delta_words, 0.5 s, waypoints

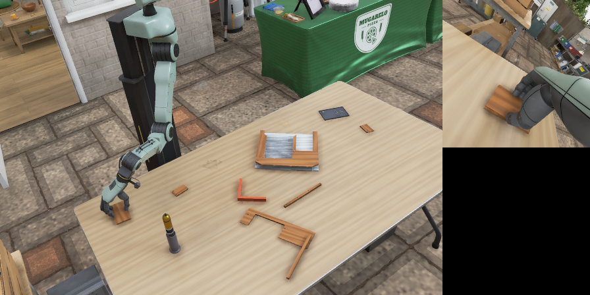R -605 1304 1215, 0 100 0, -91 0 -41, 47, tips 19 24 148, 27 87 150, 5 92 150, -16 85 146. Base. Camera 1331, -6 63 78, 100 10 0

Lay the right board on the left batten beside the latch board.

R up 50 near 1 close 14t502518496i500490498m500493498r500500500 B500500500
